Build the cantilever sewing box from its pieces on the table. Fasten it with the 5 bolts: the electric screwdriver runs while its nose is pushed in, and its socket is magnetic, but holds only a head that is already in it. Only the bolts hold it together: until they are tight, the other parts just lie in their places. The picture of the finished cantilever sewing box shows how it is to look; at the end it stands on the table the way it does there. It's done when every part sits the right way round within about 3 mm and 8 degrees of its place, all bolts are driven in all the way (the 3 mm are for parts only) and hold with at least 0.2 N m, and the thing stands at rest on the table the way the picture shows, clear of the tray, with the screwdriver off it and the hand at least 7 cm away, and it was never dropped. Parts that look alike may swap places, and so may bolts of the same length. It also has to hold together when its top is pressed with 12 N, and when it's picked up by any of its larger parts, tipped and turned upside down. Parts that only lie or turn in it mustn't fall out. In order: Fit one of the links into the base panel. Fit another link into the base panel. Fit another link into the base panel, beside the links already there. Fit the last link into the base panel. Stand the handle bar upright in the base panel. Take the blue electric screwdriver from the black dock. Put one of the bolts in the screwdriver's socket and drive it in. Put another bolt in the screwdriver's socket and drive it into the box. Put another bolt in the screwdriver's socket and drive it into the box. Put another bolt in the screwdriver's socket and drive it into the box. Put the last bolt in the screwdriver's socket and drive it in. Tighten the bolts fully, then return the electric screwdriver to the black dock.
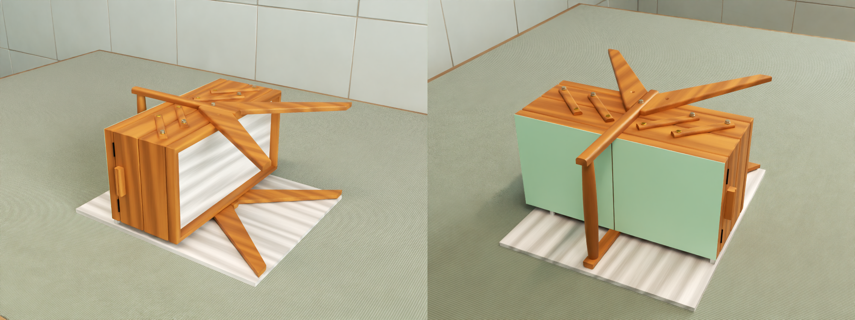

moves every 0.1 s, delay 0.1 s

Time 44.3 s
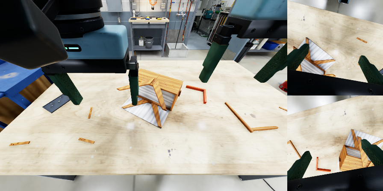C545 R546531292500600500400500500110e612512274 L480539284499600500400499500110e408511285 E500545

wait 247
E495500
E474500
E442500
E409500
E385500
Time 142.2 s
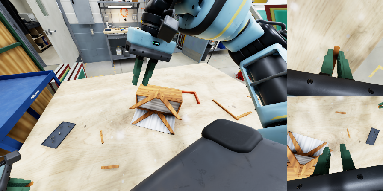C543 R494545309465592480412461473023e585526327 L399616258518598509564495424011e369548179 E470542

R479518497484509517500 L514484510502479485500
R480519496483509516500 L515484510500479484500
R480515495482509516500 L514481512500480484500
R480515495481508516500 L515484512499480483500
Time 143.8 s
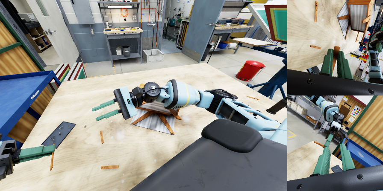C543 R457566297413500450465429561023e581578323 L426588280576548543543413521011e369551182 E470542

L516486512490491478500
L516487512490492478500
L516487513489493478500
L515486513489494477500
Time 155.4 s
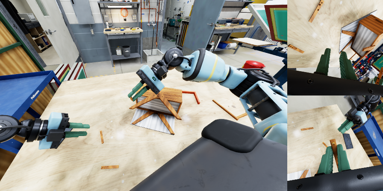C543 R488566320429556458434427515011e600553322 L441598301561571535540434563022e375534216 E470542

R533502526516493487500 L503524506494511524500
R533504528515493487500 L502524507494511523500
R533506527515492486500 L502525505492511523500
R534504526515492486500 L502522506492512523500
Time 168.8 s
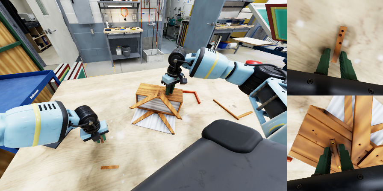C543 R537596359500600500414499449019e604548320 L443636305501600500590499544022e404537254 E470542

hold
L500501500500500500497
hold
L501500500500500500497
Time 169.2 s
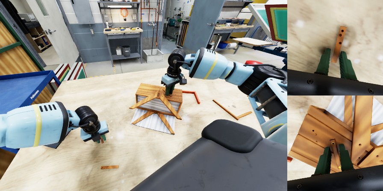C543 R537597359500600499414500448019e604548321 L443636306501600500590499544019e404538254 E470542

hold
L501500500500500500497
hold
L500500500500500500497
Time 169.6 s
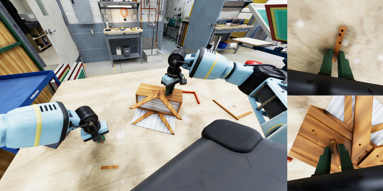C543 R537597359500600499414499448019e604548321 L443636306501600500590499544013e404538254 E470542

hold
hold
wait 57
R501495500500500500503 L500496500
R501486500 L500487500
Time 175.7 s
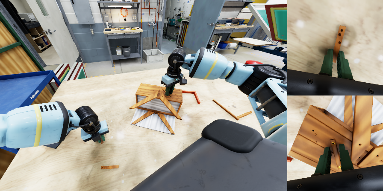C543 R537597359500600500414500448019e604548321 L443636306501600500590499544011e404538254 E470542

R499475499500501501500 L501477500502502498500
R496465497499503503500 L502471499503506495500
R490463492496507506500 L502471500506510491500
R483467486493512509500 L503476500509515487500
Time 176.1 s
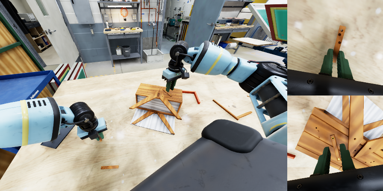C543 R537587358497600499413497450022e604546321 L443627305505600503591495540011e401533251 E470542

R477474482491515512500 L504480500511517486500
R474480480489516513500 L504482500513517486500
R473485479487516513500 L504481500514517486500
R472487478487516512500e501499500 L503480499515517487500
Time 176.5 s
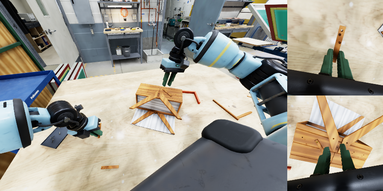C543 R528575351480597489407477471022e603544321 L445617305526595515595472515011e390534240 E470542

R471489478486516511500 L502480497516516488500e478514471
R472490478485515511500 L501481496517515488500
R471491478484515511500 L501479497518515488500
R470495479483515511500 L502482495518514489500
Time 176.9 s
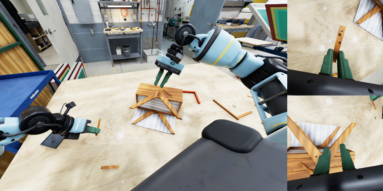C543 R515569342459588477409458500022e603543321 L446608304548583528587455482011e380540227 E470542

R470495479483514510500 L503479496520513490500
R471497479482513509500 L503479496521513490500
R470497478481512509500 L502478495521512490500
R469497478481511509500 L502479495522511491500
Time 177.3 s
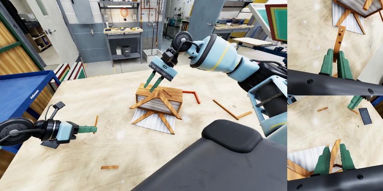C543 R502567332441573466419450532022e603547321 L447599302567564538573452451011e374550214 E470542

R469497478480510509500 L503479495523509491500
R471497478479510508500 L502479495523508491500
R472497479479509508500 L502479495524507492500
R472497480479508508500 L502479494524506492500
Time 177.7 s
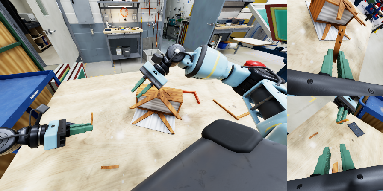C543 R489566323427553458433455559022e601552322 L447589300580539546559465427011e373562204 E470542

R472498480478507507500e491513503 L501480494523505492500
R473497480478506507500 L500481494522503493500
R473497481478505507500 L500481494520502494500
R473497481477504506500 L500481494516502495500
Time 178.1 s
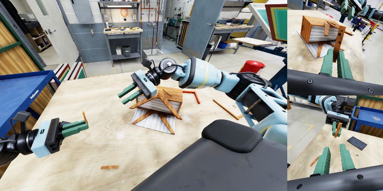C543 R475565312416527452446474580022e595560324 L447579297586511550551490414011e376577196 E470542

R472498481478502506500 L500484494511501496500
R472498481481501506500 L500487495506500498500e500500495
R473498483486501504500 L500491497
R474499485492501502500
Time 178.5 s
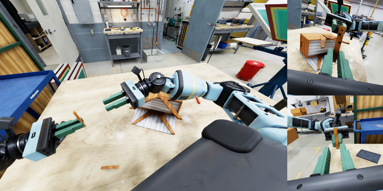C543 R464564305414506450449494586022e587569324 L447573295587500550550500413011e376579194 E470542

R478501488496500501500 L500500500500500499500
R484500490 L500500500
R491500493
hold
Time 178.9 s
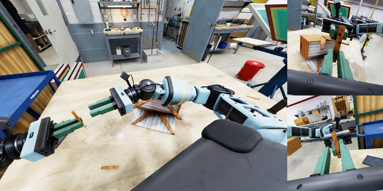C543 R454564299414500450450500586022e578572326 L447572295587499550550500413011e376579194 E470542

hold
hold
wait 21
R499500500
R495500497500501500500
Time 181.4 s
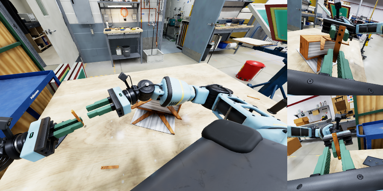C543 R454564299414500450450500586022e578572326 L447572295587499550550500413011e376579194 E470542

R489499495
R486499493500501500500
R485499492
R487499494
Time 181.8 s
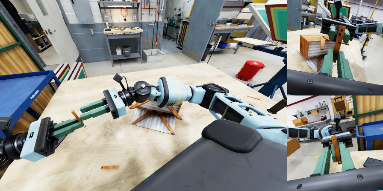C543 R448564296413500451451500587022e572572327 L447572295587499550550500413011e376579194 E470542

R491500496
R496501498
R499500500
hold
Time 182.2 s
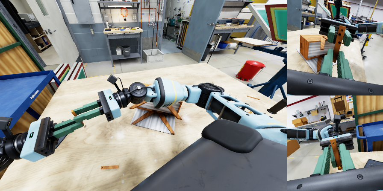C543 R445564295413500451451500587022e570571328 L447572295587499550550500413011e376579194 E470542

R500500500500500500497
R500500500500500500496
hold
R500500500500500500497
hold
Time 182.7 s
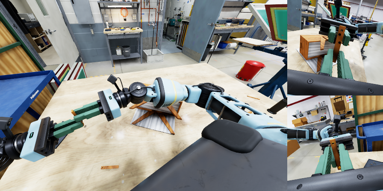C543 R445564295413500451451500587018e570571328 L447572295587499550550500413011e376579194 E470542

R500500500500500500497
hold
R500500500500500500497
hold
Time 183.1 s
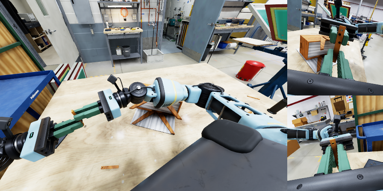C543 R445564295413500451451500587011e570571328 L447572295587499550550500413011e376579194 E470542

hold
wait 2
R500500500500501500496
R500500500500501500508
R500500500500500500500
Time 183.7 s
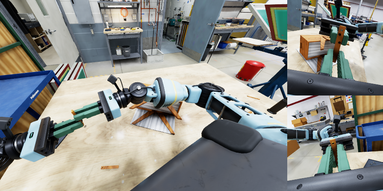C543 R445564295412500452452500588011e570571328 L447572295587499550550500413011e376579194 E470542

hold
hold
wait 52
L500500500500500500511
hold
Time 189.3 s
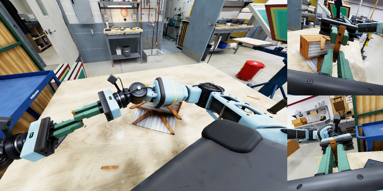C543 R445564295413500451451500587011e570571328 L447572295587499550550500413012e376579194 E470542

hold
hold
R502500501 L498500499
R509500506 L491500495
R518499512501500499500e519495499 L485502490500500502500
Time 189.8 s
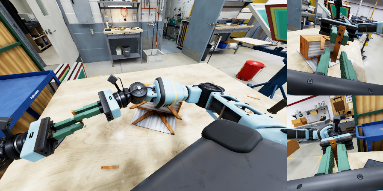C543 R446564295413500451451500587011e570571328 L447572294587499550550500413022e376579193 E470542

R526499519503500496500 L484508483499501507500
R531500524505500491500 L488514478497501513500
R532503527507499486500 L499521481495501519500
R530504529510499482500 L511525486494501523500
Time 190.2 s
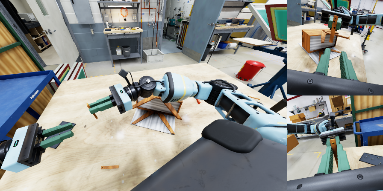C543 R456563303413508452452500588011e581565327 L441576287587510549549503413022e374574186 E470542

R528504531511500480500 L516526490494502524500
R526502532511500480500e510461500 L517526492494503524500
R524503533511500480500 L518526492493504524500
R523504534511500480500 L518525493493504524500
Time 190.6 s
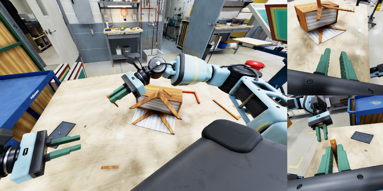C543 R469565316420539455451500587011e589549328 L447587282579543544544512411022e371564188 E470542

R524504534511500479500 L517525493493504524500
R524503535511500480500 L516524493493505524500
R523504536512500480500 L516523494492506524500e508488546
R522506538512500480500e486478502 L516522495491506524500
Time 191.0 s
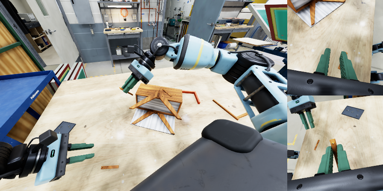C543 R480566332436568464451500587011e587539328 L454598279560573533532516407022e372559202 E470542

R521507539511500480500 L516523495491506524500
R520507538511500480500 L514524496491506523500
R520511536512500480500 L513527496490507522500
R520511536512500480500 L511525496490507522500
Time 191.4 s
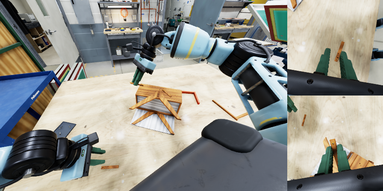C543 R491570351463591480452500588011e578530329 L462611277529595515516511402022e383555231 E470542

R519517535511500480500 L509526495490506520500
R516524533511500481500 L506526496492505516500
R511531527510499484500 L504527497495504510500
R507534520507499488500e482504503 L503526498497502504500
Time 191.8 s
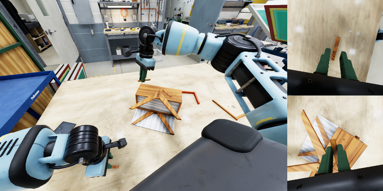C543 R499578366491599495453500588011e569529330 L465623275503600500506500400022e395557245 E470542

R502533511504500493500 L501521499
R499529504 L500514500500500500500
R499523501 L500507500
R499515500
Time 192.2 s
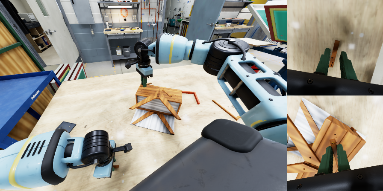C543 R500591370500600500452500588011e566532331 L465631275500600498505498400022e396560246 E470542

R499508499
hold
R500500500
hold
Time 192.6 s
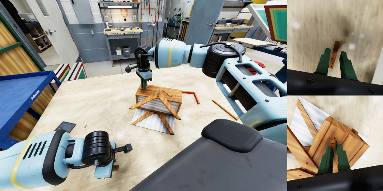C543 R500595370500600500452500588011e566534332 L465631275501600499505499400022e396560246 E470542

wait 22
R499502501
R498504501
R498505501
R498505501
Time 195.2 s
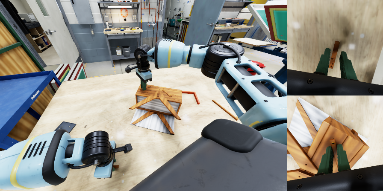C543 R499596370500600500452500588011e565534332 L465631275501600499505499400022e396560246 E470542

R499505500
R499505500
R500504500
R500502500
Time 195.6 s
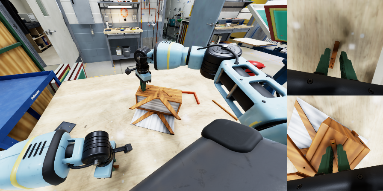C543 R499598371500600500452500588011e565535332 L465631275501600499505499400022e396560246 E470542

R500501500
R500502500
hold
R500500500
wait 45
R500500500500500500515 L500501500
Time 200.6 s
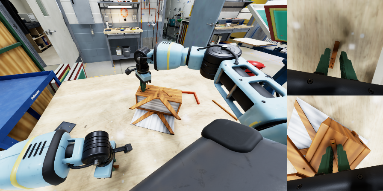C543 R499598371500600500452500588011e565535332 L465631275501600499505499400022e396560246 E470542

R500500499500500500508 L501507499
L502513498500499500500
L501514499
L500513500
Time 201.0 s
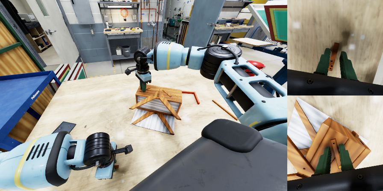C543 R499598370500600500452500588019e565535332 L466634275501600499505499400022e397562246 E470542

L500508501
hold
L500501500500500500497
L500500500500500500496
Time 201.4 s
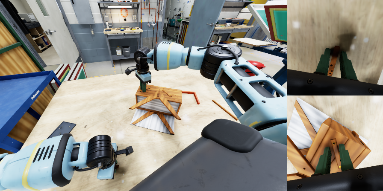C543 R499598370500600500452500588019e565535332 L466637275501600499506499400022e397564246 E470542

hold
L500500500500500500497
hold
L500500500500500500497
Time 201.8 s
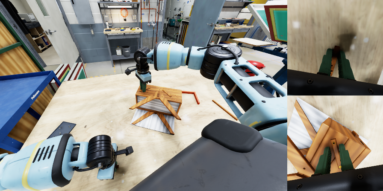C543 R499598370500600500452500588019e565535332 L466637275500600499506499400015e397564246 E470542

hold
L500500500500500500497
hold
hold
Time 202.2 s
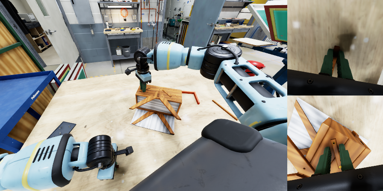C543 R499598370500600500452500588019e565535332 L466637275500600499506499400011e397564246 E470542

hold
hold
L500500500500500500496
L500500500500500500508
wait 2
